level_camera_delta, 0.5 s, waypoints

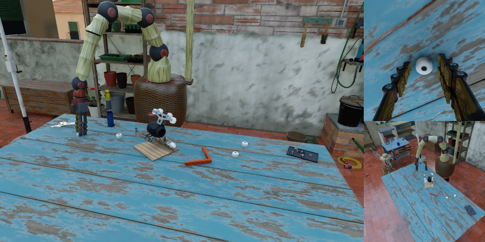R -584 629 1248, -10 99 -10, 72 1 -69, 50. Base. Camera 664, 1 41 91, 100 -2 0

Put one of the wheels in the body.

R500510500500500500500
